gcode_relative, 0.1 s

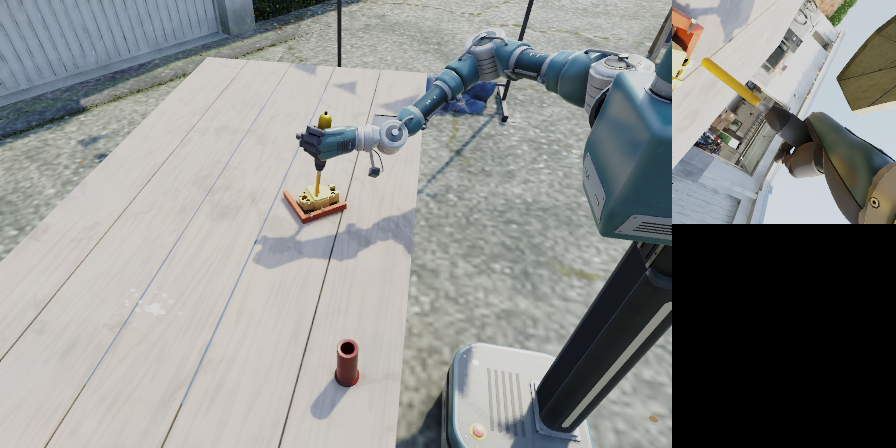R 695 -195 971, 94 -35 2, 35 94 3, 0, tips 10 51 119, 19 38 118, 6 39 72, -10 40 71, -23 38 69. Base. Camera 422 677 1538, 15 -71 -69, -98 -20 -1

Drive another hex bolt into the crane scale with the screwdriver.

G91 G1 X0.5 Y4.3 Z-6.7 A-1.2 B1.8 C-0.1 S0.3
